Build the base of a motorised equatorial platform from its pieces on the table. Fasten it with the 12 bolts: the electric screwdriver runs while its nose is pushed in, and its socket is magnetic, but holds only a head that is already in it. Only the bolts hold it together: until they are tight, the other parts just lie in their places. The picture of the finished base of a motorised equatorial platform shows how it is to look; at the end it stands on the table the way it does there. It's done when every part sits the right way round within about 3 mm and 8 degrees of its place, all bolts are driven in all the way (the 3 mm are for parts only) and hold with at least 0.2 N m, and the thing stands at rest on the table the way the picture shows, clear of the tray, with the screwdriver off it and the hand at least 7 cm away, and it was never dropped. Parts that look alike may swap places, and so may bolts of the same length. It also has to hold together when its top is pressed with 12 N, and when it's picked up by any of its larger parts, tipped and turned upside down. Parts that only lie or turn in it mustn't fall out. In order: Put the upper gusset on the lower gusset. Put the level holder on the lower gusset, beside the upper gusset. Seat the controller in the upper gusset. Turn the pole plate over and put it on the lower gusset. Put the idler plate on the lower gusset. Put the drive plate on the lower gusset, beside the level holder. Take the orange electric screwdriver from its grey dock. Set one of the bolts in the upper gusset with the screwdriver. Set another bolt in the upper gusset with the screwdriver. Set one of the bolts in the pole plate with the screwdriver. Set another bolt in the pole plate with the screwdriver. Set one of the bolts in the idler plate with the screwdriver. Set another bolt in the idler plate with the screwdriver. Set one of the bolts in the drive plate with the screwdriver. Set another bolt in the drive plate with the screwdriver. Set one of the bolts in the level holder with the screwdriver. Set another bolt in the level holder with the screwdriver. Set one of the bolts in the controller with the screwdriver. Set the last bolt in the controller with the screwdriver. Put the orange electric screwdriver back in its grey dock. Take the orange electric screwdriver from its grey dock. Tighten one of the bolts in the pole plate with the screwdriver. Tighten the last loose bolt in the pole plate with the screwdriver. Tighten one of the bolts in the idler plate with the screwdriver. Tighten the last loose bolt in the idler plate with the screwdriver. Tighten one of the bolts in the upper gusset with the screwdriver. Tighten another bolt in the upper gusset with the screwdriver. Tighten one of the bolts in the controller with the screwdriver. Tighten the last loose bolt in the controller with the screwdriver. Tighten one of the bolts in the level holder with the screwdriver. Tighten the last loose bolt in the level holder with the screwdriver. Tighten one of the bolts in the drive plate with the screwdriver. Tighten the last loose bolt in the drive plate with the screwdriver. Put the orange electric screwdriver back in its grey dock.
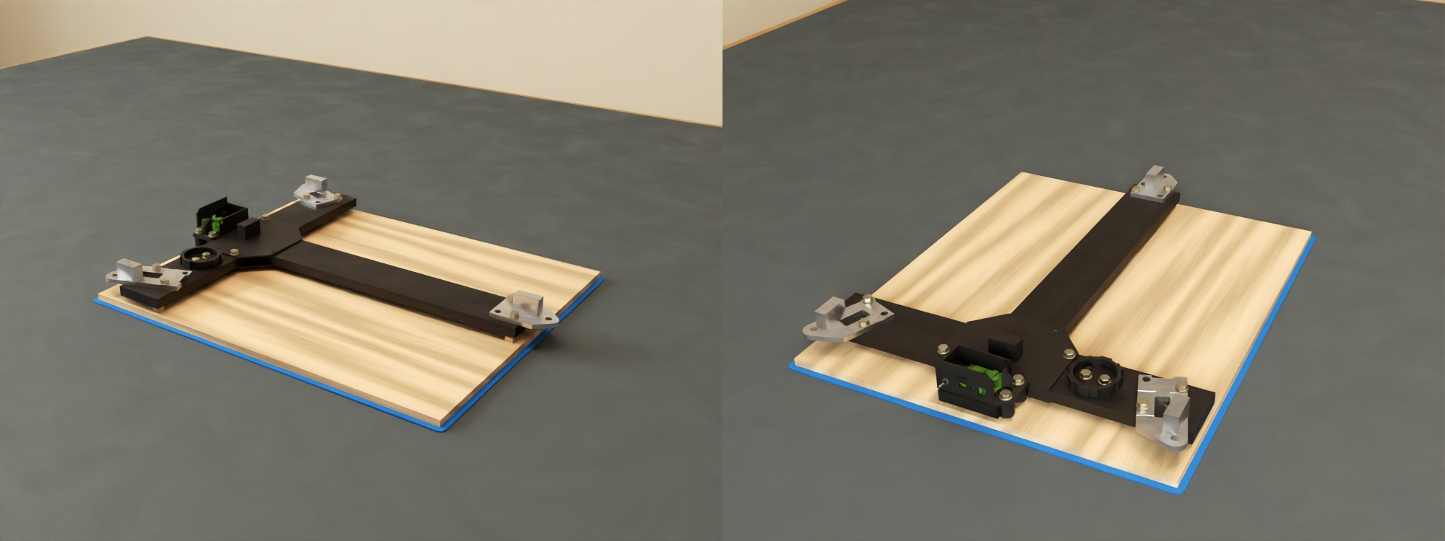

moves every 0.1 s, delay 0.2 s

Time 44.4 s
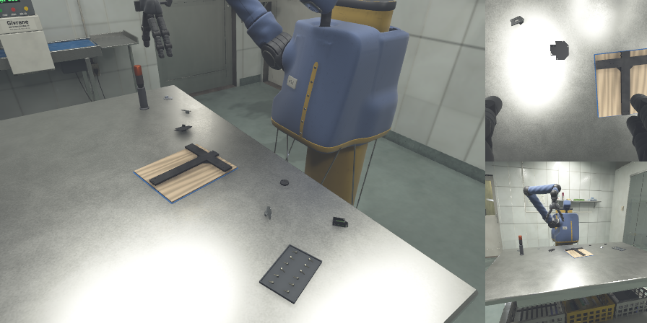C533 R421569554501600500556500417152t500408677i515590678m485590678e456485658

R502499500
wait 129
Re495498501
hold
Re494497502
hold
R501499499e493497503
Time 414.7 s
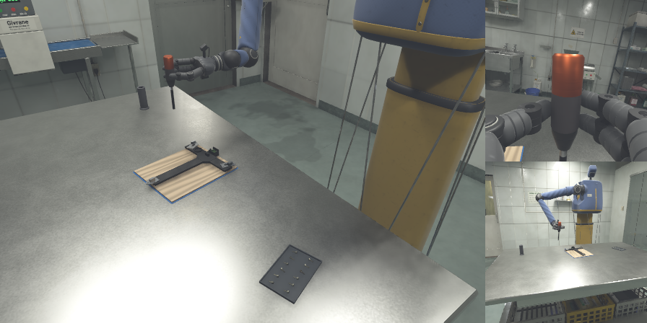C533 R435592544417505445445491583029t500473676i515524678m485524678e517500655

R526507458509496500500
R526507458509495501500
R527507458509495501500e498520491
R526506460509495500500
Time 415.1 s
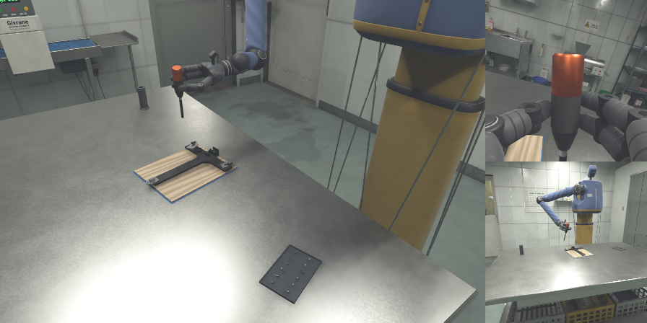C533 R446596526419513443441480578029t500473676i515524678m485524678e517509653

R525506459508495500500
R525507459508495501500
R526507458508494501500
R526507459508494501500e498522485
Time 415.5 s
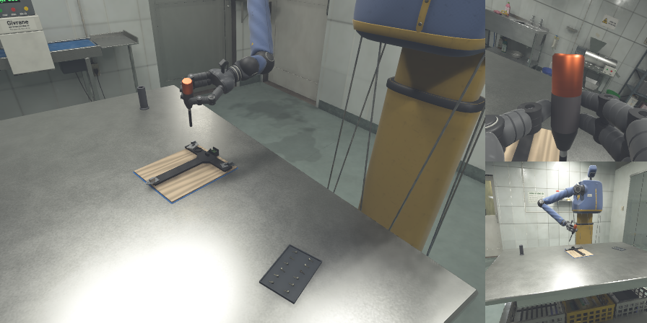C533 R456600508423520439436469571029t500473676i515524678m485524678e517520648

R526507460508494501500
R526507459508494501500
R525507459507494501500
R526507457507494501500
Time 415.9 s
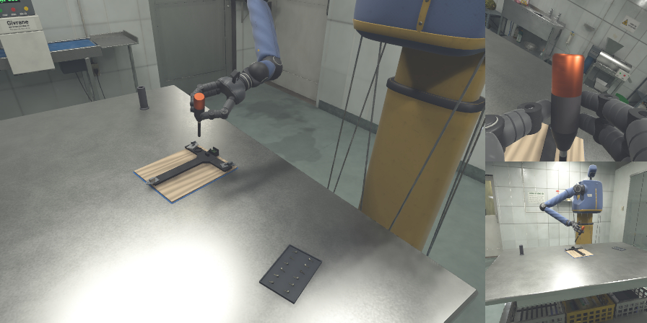C533 R468605487428527436431459560029t500473676i515524678m485524678e518536638

R526506457507494500500e497525477
R525506457507494501500
R525506458507493501500i500485495
R526506459507493501500e497522474
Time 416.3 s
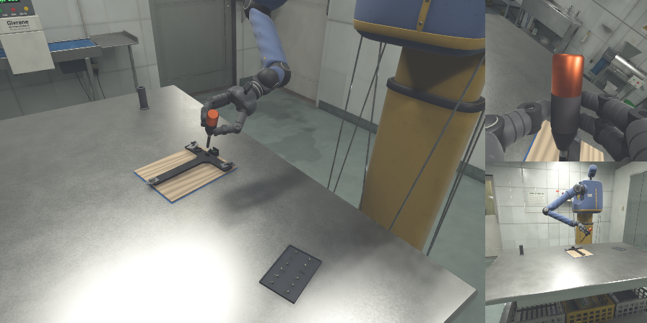C533 R479608468433533433427452549029t500473676i515524678m485524678e518551627

R527507458507493501500
R526507458506493501500
R526507459506493502500e498519471
R525507459506492502500
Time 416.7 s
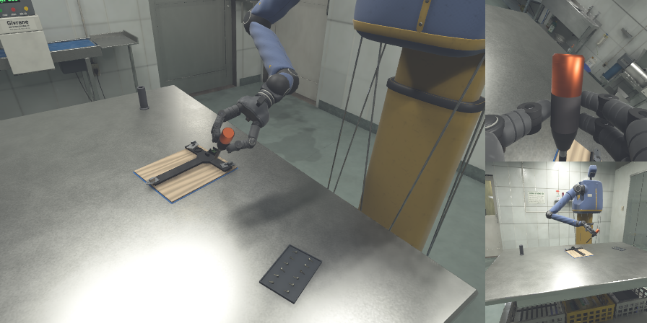C533 R488612452438538431424446538029t500473676i515524678m485524678e518560617

R524506459506492501500
R525507460506493501500e497517468
R526506460506493502500
R526506460506492502500
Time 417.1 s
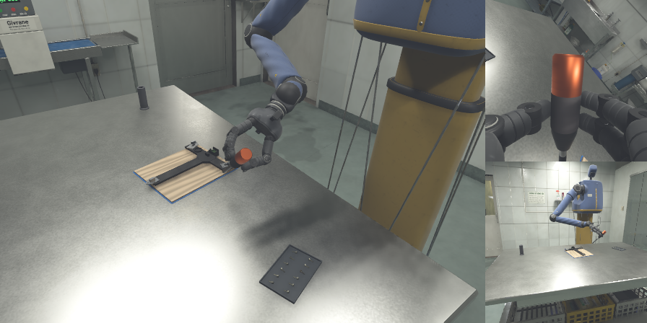C533 R499617433445543429423442524029t500473676i515524678m485524678e519570603

R526506459505492502500e496511466
R526505459505492502500
R526506459505492502500
R525507459504491501500e496508466
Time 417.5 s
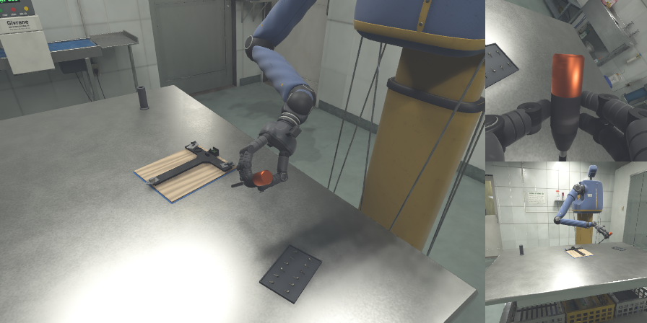C533 R510620415451547427423437511029t500473676i515524678m485524678e519578586

R524507461504491501500
R524506461504492502500e496505465
R526506460504492502500
R526506458504491502500e499505462
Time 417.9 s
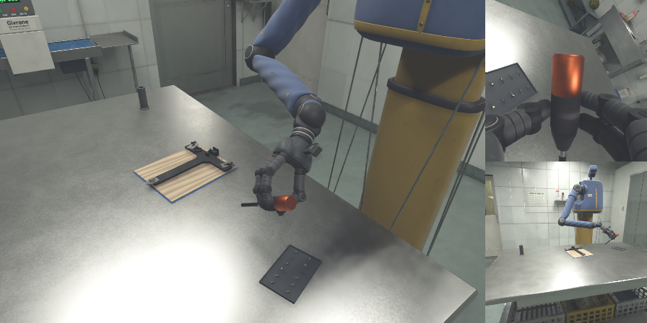C533 R521625395460552424424435495029t500473676i515524678m485524678e519584566

R527507457504491502500
R526507458503491502500e502504461
R526508459503491502500
R523508461503491502500e503501464
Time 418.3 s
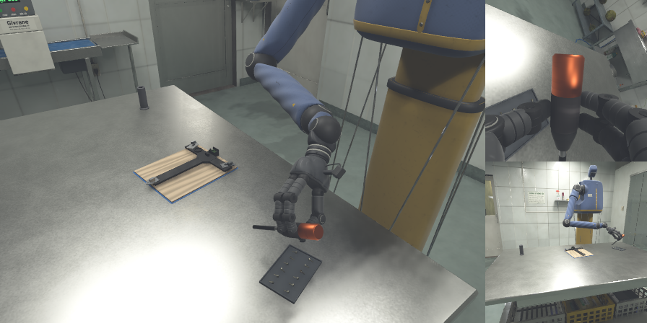C533 R531628378466554423428433484029t500473676i515524678m485524678e520586552

R522509464503491502500
R519510469503493502500
R517512475502494501500e505501476
R513512484501496501500
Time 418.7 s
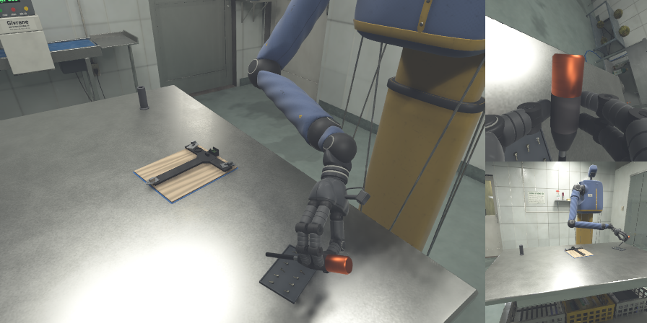C533 R541633360474557422433431472028t500473676i515524678m485524678e522587536

R508511491501497500500
R504508496
R501505499500500500500
R501502500
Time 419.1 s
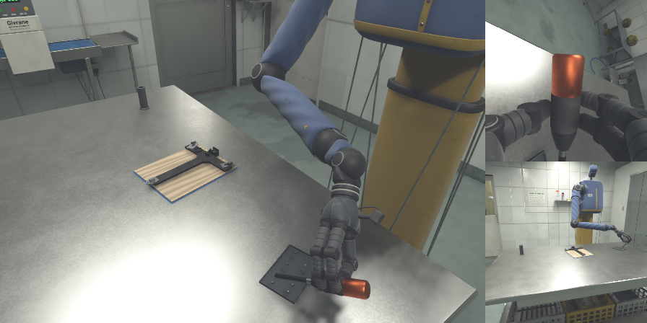C533 R547639352479558421436431466028t500473676i515524678m485524678e524588527

hold
hold
hold
hold
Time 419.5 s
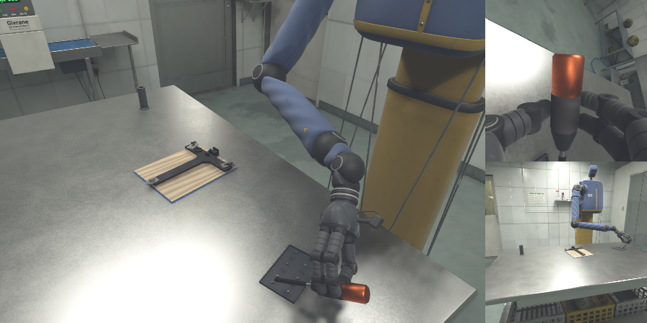C533 R546641352479558421436431466028t500473676i515524678m485524678e525588527

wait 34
Rm500483494
hold
hold
hold
R501500500
R502504501501500501500
R502507502
R502507502501500501500e499499499
R502506502
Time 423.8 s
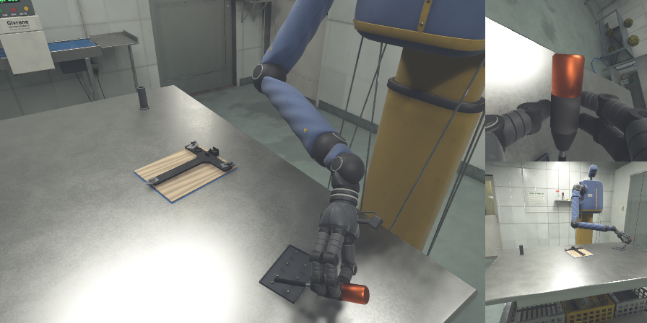C533 R547642352478558422437431466028t500473676i515524678m485524678e525589527

R502504501
R502503501
R500500501
R499499502
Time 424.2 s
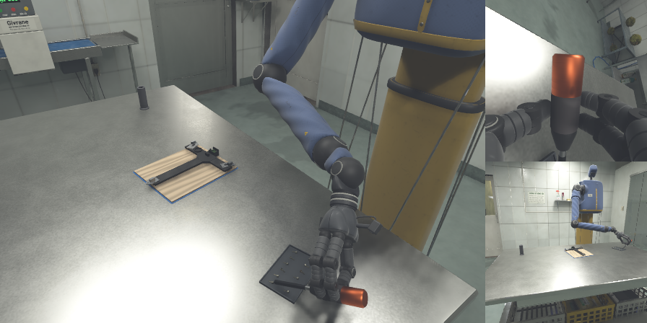C533 R547645353478559422437431465028t500473676i515524678m485524678e525589527

R499498502
R499499501
R498499501
R498499502
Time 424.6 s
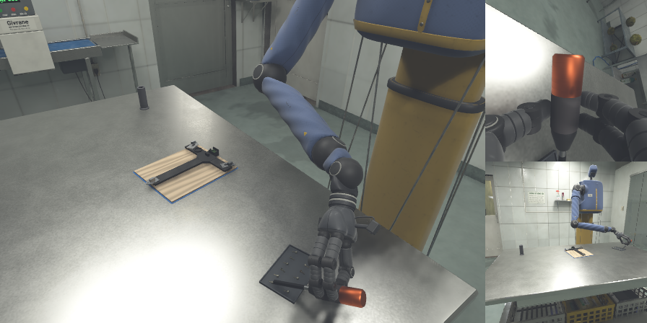C533 R546645353478559422437431465028t500473676i515524678m485524678e525589528

R498499502
R498499502
R498499502
R497500503
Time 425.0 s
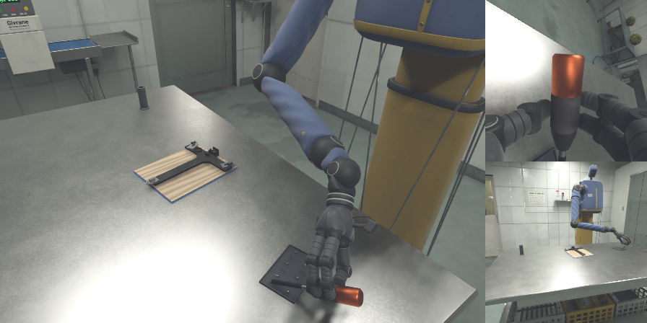C533 R545646354478559422437431465028t500473676i515524678m485524678e525589528

R497500503500499500500
R499499505500497500500
R505498509500493500500e488494511
R509499516500487500500
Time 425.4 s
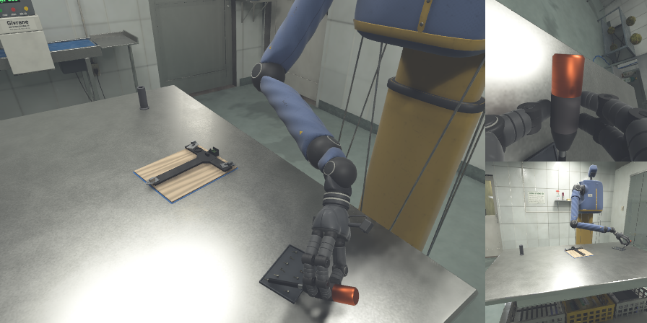C533 R543646355479559422437431465028t500473676i515524678m485524678e523588531

R509499524500479500500
R507499530500474500500e462474527
R505498531500473500500
R503499531501473499500
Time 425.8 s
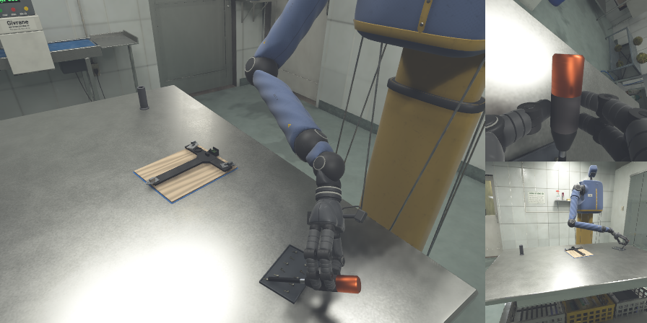C533 R546646362493559419445430454028t500473676i515524678m485524678e517584538

R499499532501471499500e460465509
R496498531501471499500
R494498527501474499500
R494499519501481499500
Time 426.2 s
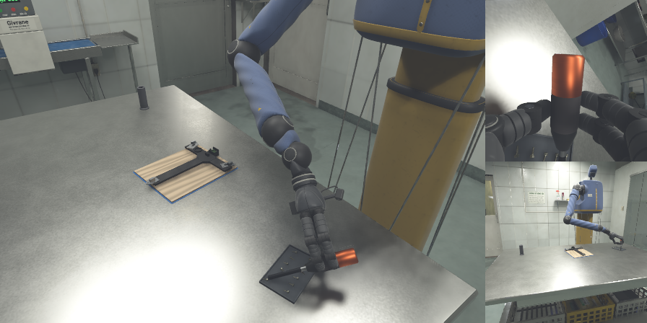C533 R548647375525559423468430436028t500473676i515524678m485524678e501572546

R497498509501490499500
R500498502501496500500
R501498500
hold
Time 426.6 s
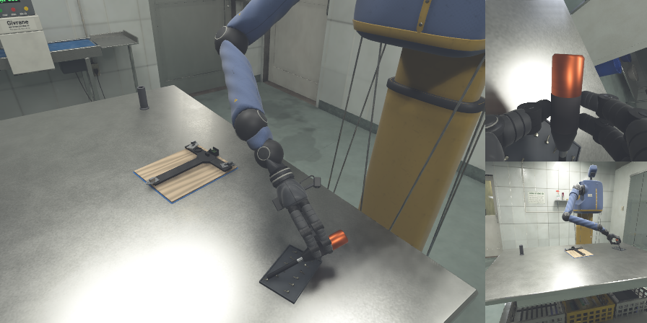C533 R546647384545559433486430430028t500473676i515524678m485524678e492563545

Rt500521492
hold
R501498500500499500500
R499498502500497500500
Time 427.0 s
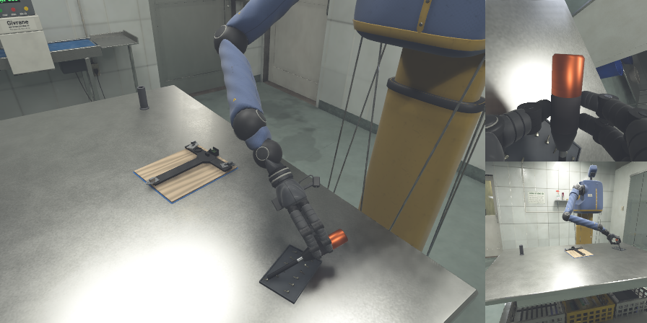C533 R546646384546559434487431429028t500473676i515524678m485524678e491562545

R498498503500496500500
R497498503500496500500
R498499502500496500500
R499498501
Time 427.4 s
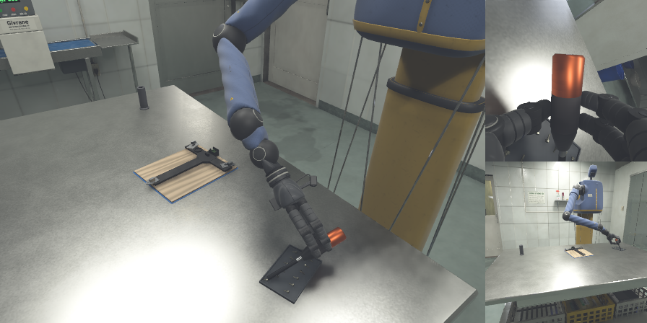C533 R546646385549559436490431429028t500473676i515524678m485524678e490561544

R499498499
hold
R500498499
R500498499
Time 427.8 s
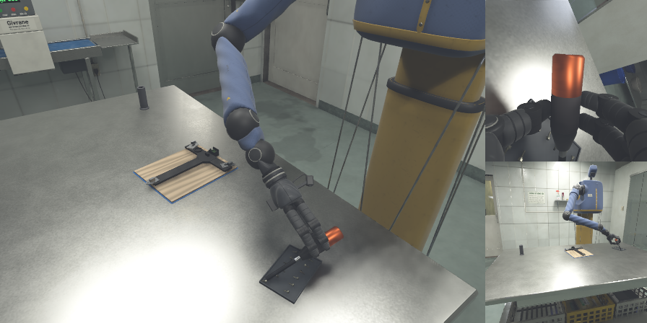C533 R545646386551559437492431429028t500473676i515524678m485524678e489560543

hold
R500498500
Re497497498
hold
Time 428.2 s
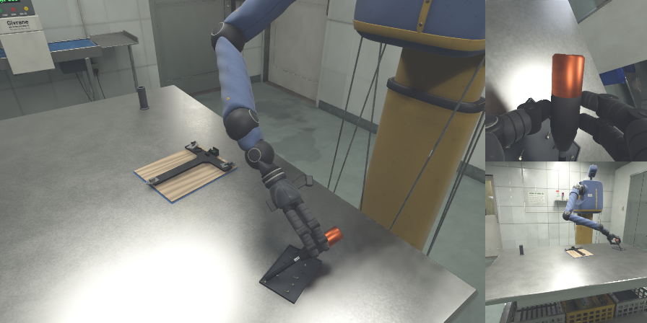C533 R544646385551559437492431429028t500473676i515524678m485524678e489560542

hold
hold
hold
hold
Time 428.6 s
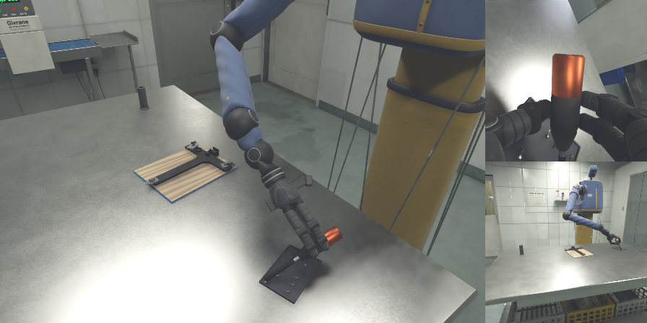C533 R544646385551559437492431428028t500473676i515524678m485524678e489559542

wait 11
R502497500
R502496500
R504494502
R505492504
R508493508
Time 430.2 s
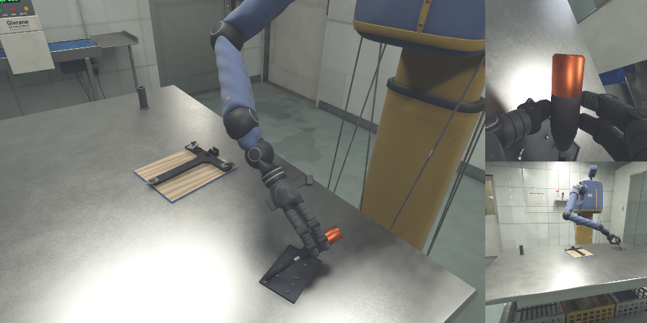C533 R544646385551559437492431429028t500473676i515524678m485524678e489559542

R510495511
R510496510
R507497507
R505498503
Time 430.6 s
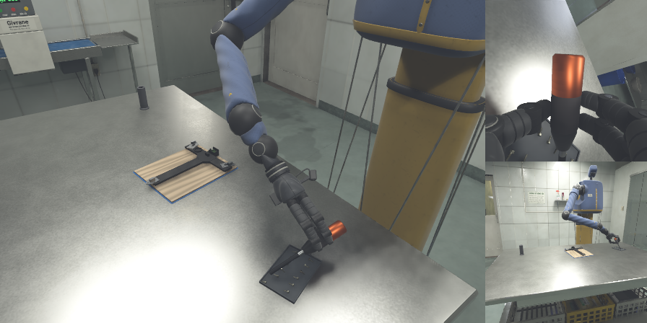C533 R547644389551559437492431428028t500473676i515524678m485524678e489559546

hold
hold
hold
hold
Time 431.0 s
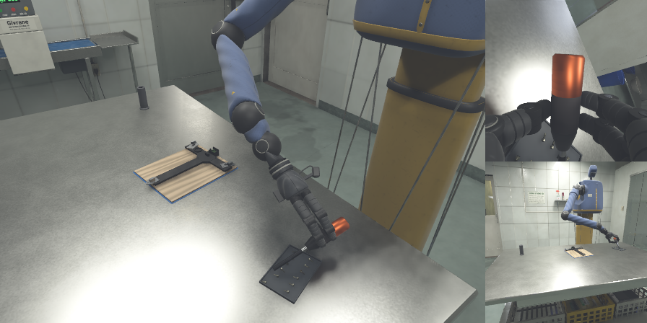C533 R549643390551559437492431429028t500473676i515524678m485524678e489559548

hold
hold
hold
hold
hold
hold
hold
hold
hold
hold
hold
hold
hold
hold
Rm500484495
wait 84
Ri500486496
hold
hold
hold
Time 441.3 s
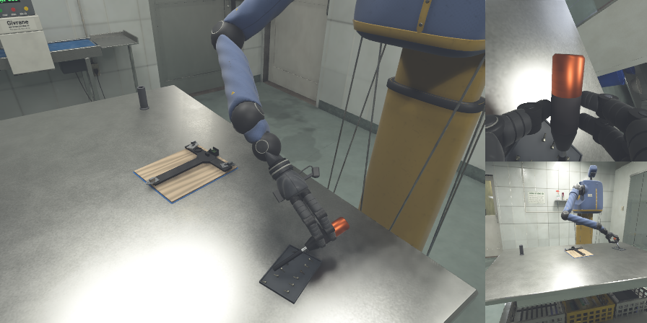C533 R549643390551559437492431429028t500473676i515524678m485524678e489559548

hold
hold
hold
hold
hold
Ri500485495
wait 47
R501498500
R501495500
R501492499
R501489498502500500500
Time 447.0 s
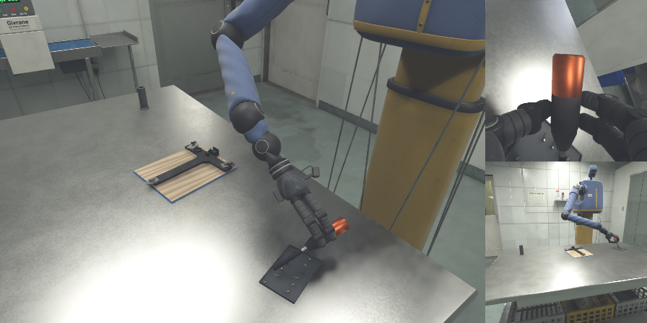C533 R549643391551559437492431429028t500473676i515524678m485524678e489559548

R501487497504500500500
R500485494506500501500
R501486491509500500500e490486477
R501491488512500500500
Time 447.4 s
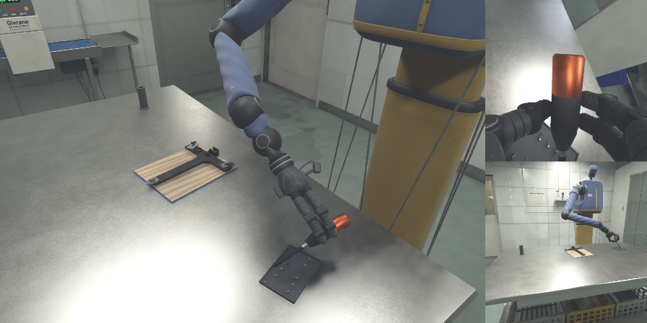C533 R549638389551562440492434425028t500473676i515524678m485524678e487556545

R500495486515500500500
R501498484517500500500
R500499483518500500500
R500499483518500501500
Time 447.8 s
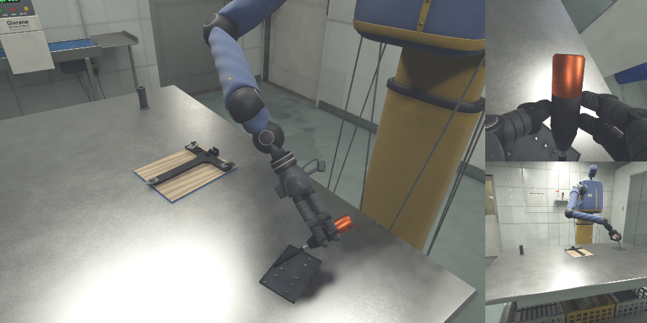C533 R549637384551573454490451413028t500473676i515524678m485524678e484551528

R500498484518500501500
R501498484518501501500
R500498483518501501500
R500499483518500502500e513478438
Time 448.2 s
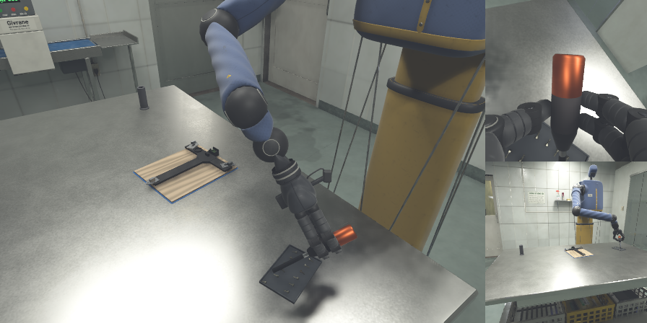C533 R548637377551582474489476404028t500473676i515524678m485524678e485544504

R501499482517500502500
R502501483517501502500e520473435
R502502484518501502500e524467432
R501502484517501503500e530466432
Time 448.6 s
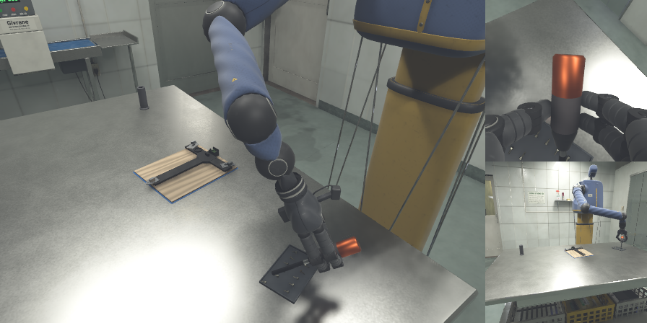C533 R548638371550586492489498401028t500473676i515524678m485524678e489538485

R500504485516501503500e536470435
R500503487513501503500e538474442
R500502490511500502500m500483494e537480452
R500499493507500502500e530485464
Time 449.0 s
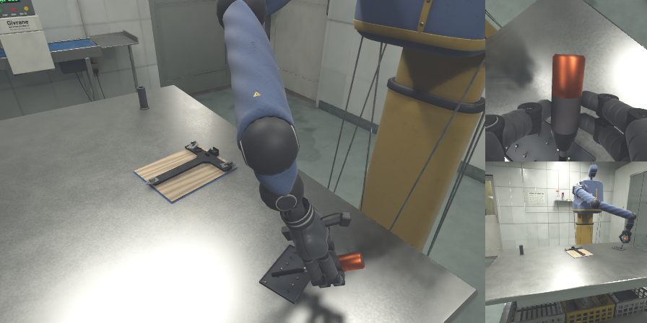C533 R548641364548586515487524404028t500473676i515524678m485524678e505522452

R501499497504500502500
R500498499
hold
hold
